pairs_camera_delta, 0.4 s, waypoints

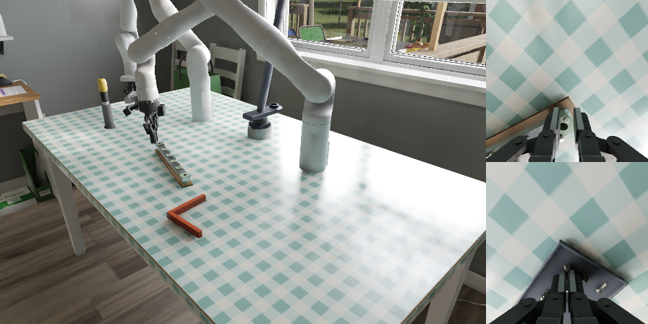R -533 -303 1867, 1 84 55, -100 -1 2, 2. L -334 -97 1373, 3 89 45, 4 -45 89, 15. Camera 1339, -1 -90 -44

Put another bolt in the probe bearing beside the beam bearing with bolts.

R: position x=+11 y=-33 z=-53 rotation rx=-3.0 ry=+0.7 rz=-2.5 grip=-2 | L: position x=-2 y=-30 z=-18 rotation rx=+3.7 ry=-9.6 rz=-6.2
